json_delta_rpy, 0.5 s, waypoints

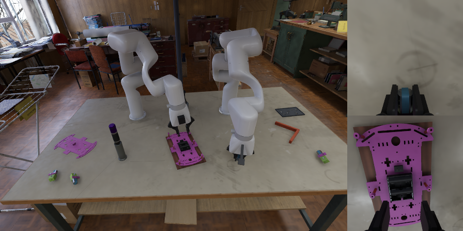R 416 -1 126, -1 10 -100, -20 98 10, 42. L 549 264 54, -11 3 -99, -27 -96 0, 19. Camera 1165 10 724, -83 -6 -55, -2 100 -8

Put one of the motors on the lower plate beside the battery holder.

{"right": {"position": {"x": -42.2, "y": -15.5, "z": 121.9}, "rotation": {"roll": 25.5, "pitch": 7.3, "yaw": -22.4}, "grip": 0.40}, "left": {"position": {"x": -49.3, "y": -89.1, "z": 79.7}, "rotation": {"roll": -20.7, "pitch": 3.8, "yaw": 1.7}, "grip": 0.00}}
